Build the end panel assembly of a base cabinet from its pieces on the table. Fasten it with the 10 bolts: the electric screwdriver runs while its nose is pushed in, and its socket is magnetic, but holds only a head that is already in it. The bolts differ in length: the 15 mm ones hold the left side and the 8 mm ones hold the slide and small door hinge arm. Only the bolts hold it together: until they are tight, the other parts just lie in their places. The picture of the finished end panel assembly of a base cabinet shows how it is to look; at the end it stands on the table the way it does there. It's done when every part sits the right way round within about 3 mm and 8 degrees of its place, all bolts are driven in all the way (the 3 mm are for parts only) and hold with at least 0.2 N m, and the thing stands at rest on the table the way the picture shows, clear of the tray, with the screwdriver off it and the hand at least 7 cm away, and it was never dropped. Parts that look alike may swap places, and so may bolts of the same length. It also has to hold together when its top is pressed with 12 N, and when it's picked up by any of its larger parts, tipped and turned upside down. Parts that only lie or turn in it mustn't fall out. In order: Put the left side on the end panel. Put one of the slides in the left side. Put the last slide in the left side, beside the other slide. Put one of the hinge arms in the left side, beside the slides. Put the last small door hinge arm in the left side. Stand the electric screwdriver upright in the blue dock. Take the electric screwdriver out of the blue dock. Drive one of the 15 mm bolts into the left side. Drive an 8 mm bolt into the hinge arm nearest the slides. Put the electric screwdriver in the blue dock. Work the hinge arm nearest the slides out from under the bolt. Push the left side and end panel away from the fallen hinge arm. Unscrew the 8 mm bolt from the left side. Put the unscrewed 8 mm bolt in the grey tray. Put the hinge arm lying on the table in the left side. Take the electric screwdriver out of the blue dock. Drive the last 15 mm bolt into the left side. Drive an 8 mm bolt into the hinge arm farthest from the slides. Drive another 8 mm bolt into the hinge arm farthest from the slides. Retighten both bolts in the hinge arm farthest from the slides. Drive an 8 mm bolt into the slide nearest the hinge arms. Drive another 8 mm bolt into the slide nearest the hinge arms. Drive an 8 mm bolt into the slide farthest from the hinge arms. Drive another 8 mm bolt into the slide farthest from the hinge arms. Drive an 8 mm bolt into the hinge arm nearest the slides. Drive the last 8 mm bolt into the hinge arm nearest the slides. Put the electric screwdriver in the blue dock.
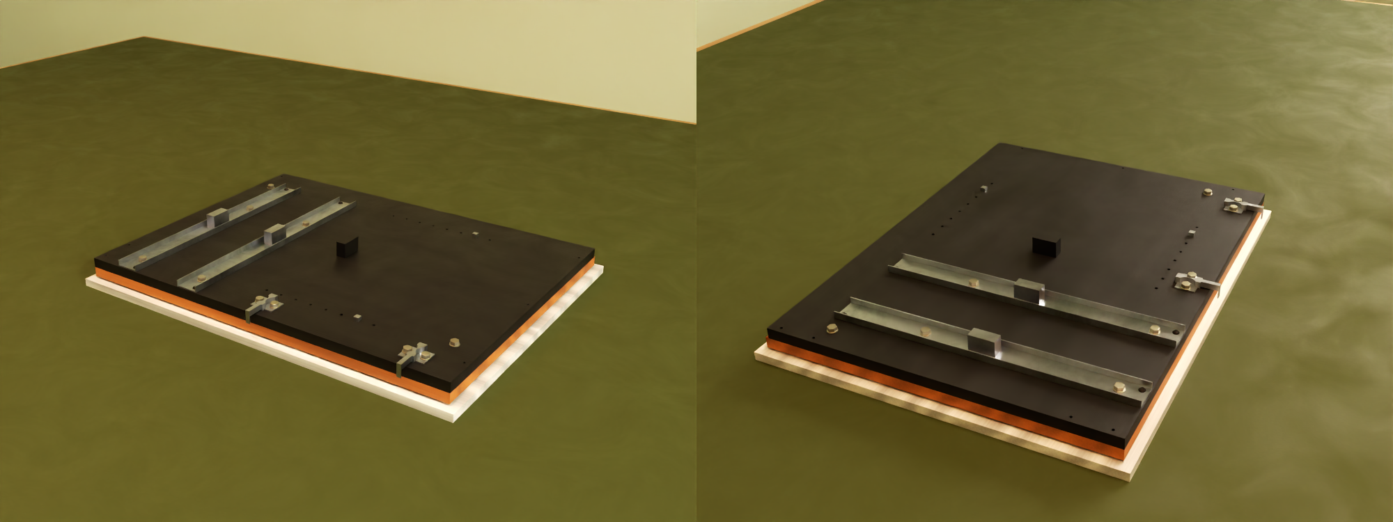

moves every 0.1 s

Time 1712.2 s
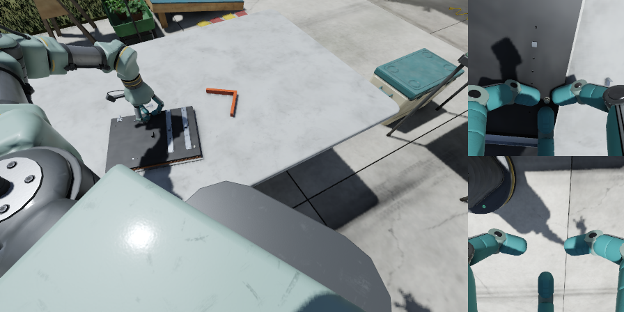C558 R619586269500600500600500493043t500470633i526515633m475514633e636522200 L419647386500600499424500565015t500516633i514492633m486492632e393553331 E530559

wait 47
L501499499
L501498499
hold
L501498499
hold
hold
hold
hold
hold
hold
hold
hold
Lt500498500i499501500m501501500
Lt500495500i496503500m504503500
Lt500495500
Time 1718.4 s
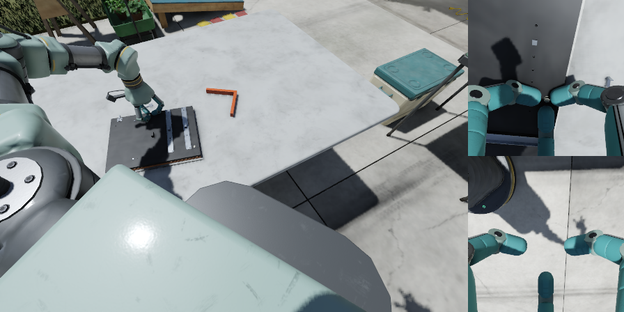C558 R619586269500600500600500493043t500470633i526515633m475514633e636522200 L419647386500600499424500565013t500514633i513493633m487493633e393553331 E530559

Lt500495500i496503500m504502500
Lt500495500i495502500m504502500
Lt500495500i495502500m504502500
Lt500501500i495502500m504502500
